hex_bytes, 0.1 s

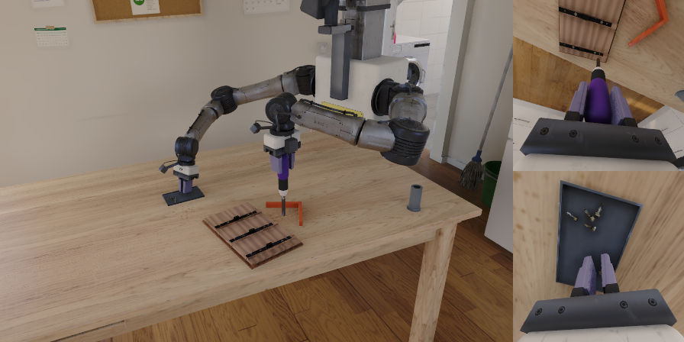R -318 741 1414, -12 98 -16, -77 1 64, 13. L 54 487 1048, -1 100 1, 79 0 61, 34. Base. Camera 763, -2 43 90, 100 4 0

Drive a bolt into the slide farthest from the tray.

800800800800800800DD9800800800800800800FC0800800800
